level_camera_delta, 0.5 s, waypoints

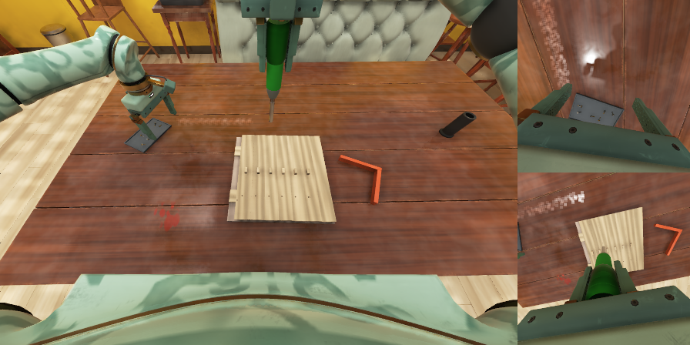R 31 176 337, 0 100 -1, 100 0 0, 37. L -314 406 422, -1 100 0, -30 0 -95, 110. Base. Head 0 60. Camera 500, 0 87 50, 100 0 0

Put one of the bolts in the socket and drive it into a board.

R499499500500500500483 L500500500500500500500 B490615444
